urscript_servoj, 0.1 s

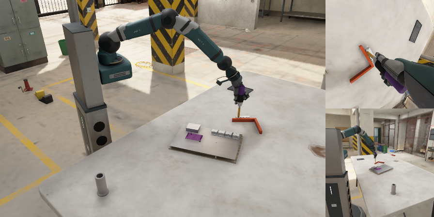R joints 38 63 71 8 -107, 615 -488 146, 13 -84 -53, 62 49 -62, 0, tips 71 93 78, 22 52 87, 5 43 74. Torso joints 716. Base. Camera -382 -1406 815, 41 78 -48, 87 -49 -4
servoj([0.6713, 1.1073, 1.2401, 0.1405, -1.8640])
rq_move(255)
set_thumb([0.071, 0.093, 0.078])
set_index([0.022, 0.052, 0.087])
set_middle([0.005, 0.043, 0.074])
set_torso([0.716])
set_base([0.000, 0.000, 0.0000])

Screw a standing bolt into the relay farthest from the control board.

servoj([0.6737, 1.0928, 1.2691, 0.1227, -1.8661])
set_thumb([0.064, 0.096, 0.079])
set_index([0.022, 0.050, 0.082])
set_middle([0.005, 0.044, 0.068])
set_base([0.000, 0.000, 0.0002])
